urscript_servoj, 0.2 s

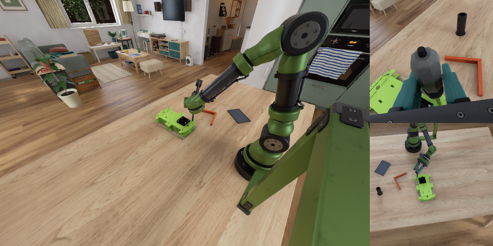R joints -8 11 18 130 -101 73 -66, 391 -19 186, 55 -68 -50, -78 -63 0, 36. Camera 36 439 553, 50 -54 -67, -73 -68 0
servoj([-0.1462, 0.1884, 0.3125, 2.2742, -1.7705, 1.2734, -1.1533])
rq_move(158)

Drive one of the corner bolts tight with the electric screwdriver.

servoj([-0.1477, 0.2128, 0.3083, 2.2827, -1.7924, 1.2725, -1.1203])
rq_move(255)
